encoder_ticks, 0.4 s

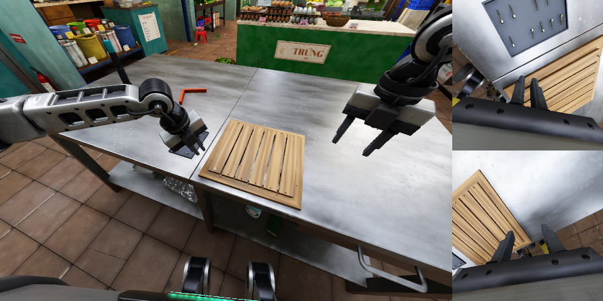R joints 84 62 -70 114 -86 105 -93, 391 -269 930, 0 0 -100, -57 -82 0, 54. L joints 79 47 -87 113 -103 70 -76, 439 117 825, 19 -26 -95, 57 -75 32, 12. Torso joints 318. Base. Head 4 48. Camera 118 6 1189, 66 5 -75, 8 -100 0
3008,2756,1254,3351,1071,3245,992,54,2952,2582,1061,3335,879,2849,1185,12,318,0,0,2048,2098,2598

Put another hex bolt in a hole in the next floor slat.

3008,2755,1254,3350,1070,3246,993,54,2892,2573,1142,3001,1225,2889,978,12,318,0,0,2048,2097,2598
